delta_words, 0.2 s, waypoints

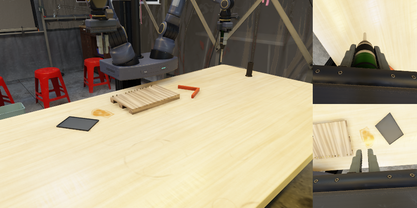R -215 176 956, -1 100 0, -78 0 -63, 12. L 416 226 1498, 0 100 0, 25 0 -97, 38. Base. Camera 477, 0 40 92, 100 0 0

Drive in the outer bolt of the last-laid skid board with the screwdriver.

R right 0 L left 49 near 21 ccw 4 close 10 B500500500
